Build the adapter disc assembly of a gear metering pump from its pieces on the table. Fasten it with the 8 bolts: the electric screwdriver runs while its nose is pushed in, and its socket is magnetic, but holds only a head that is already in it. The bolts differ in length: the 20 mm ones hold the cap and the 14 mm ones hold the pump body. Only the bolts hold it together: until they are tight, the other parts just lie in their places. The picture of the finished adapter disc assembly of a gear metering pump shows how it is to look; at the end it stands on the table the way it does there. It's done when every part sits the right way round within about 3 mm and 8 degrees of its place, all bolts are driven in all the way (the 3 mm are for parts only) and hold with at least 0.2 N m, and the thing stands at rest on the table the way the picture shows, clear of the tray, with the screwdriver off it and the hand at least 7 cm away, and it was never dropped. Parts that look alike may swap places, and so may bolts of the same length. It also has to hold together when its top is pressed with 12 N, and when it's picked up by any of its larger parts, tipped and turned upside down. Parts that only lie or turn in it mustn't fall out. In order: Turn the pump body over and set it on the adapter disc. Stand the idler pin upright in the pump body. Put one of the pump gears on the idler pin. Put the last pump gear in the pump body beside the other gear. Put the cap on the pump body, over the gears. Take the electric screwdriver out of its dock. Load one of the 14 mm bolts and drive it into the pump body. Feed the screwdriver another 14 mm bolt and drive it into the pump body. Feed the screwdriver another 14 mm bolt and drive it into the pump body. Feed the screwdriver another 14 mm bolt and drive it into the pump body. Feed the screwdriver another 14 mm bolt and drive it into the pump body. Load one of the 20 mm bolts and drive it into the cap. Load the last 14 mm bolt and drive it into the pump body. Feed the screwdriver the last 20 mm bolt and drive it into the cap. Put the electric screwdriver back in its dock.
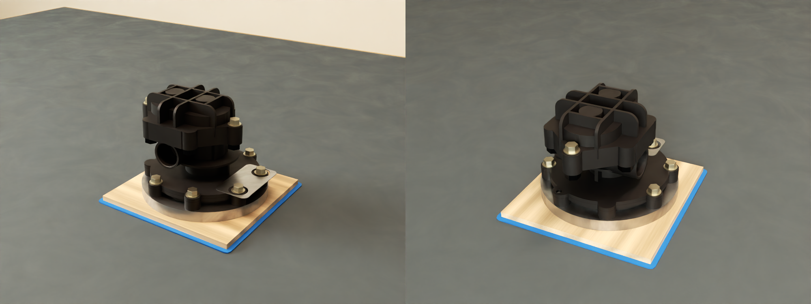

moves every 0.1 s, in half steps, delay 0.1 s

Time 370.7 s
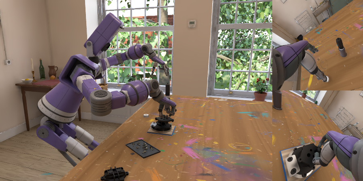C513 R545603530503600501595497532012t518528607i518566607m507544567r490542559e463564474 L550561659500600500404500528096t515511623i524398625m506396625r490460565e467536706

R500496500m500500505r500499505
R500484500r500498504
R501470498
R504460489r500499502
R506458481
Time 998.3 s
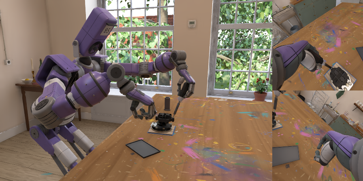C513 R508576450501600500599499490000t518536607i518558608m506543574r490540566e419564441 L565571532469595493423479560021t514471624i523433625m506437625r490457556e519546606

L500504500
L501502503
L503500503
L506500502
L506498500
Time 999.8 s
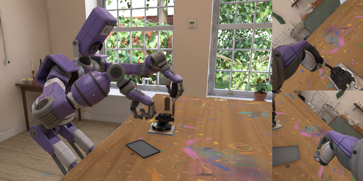C513 R508576450501600500599499490000t518536607i518558608m506543574r490540566e419564441 L553570529505600501419503559021t514471624i524434625m506437625r490457556e518547614

hold
hold
hold
hold
L500500500t506469487
L500502500
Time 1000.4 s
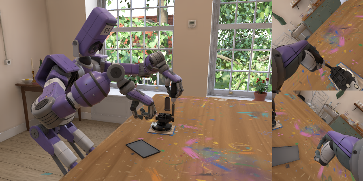C513 R508576450501600500599499490000t518536607i518558608m506543574r490540566e419564441 L553571530506600501419504559021t515471624i524434625m506437625r490457556e518548614

L500504500
L501504498i497520493
L501504498
hold
hold
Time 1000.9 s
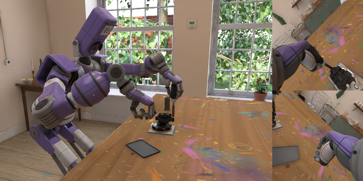C513 R508576450501600500599499490000t518536607i518558608m506543574r490540566e419564441 L553572529505600501419504559021t515471624i523433625m506437625r490457556e518548614

hold
hold
hold
hold
hold
Lt505469487
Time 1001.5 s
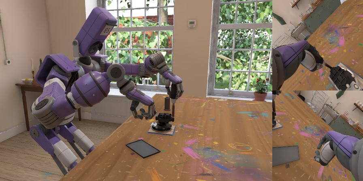C513 R508576450501600500599499490000t518536607i518558608m506543574r490540566e419564441 L553572529505600501419504559021t515471624i523433625m506437625r490457556e518548614

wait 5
Lt504469487m500509497
hold
hold
hold
hold
Li498519493
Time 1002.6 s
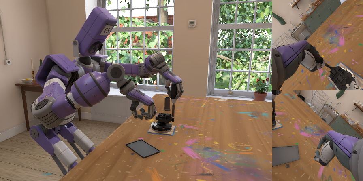C513 R508576450501600500599499490000t518536607i518558608m506543574r490540566e419564441 L553572529505600501419504559021t515471624i523433625m506437625r490457556e518548614

Lt505470488
L498500499
L498508499t505471488
L499514497
L500516500m500508497
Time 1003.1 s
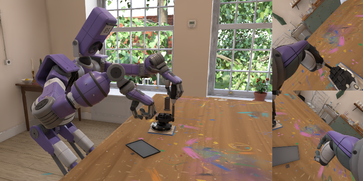C513 R508576450501600500599499490000t518536607i518558608m506543574r490540566e419564441 L553573529506600501419504559021t515471624i524434625m506437625r490457556e518549614

L502514501t505470487m500509496
Lt505468487i497520493
L501510503t506467486
Lt506466485i497521492m500510496
L499510502
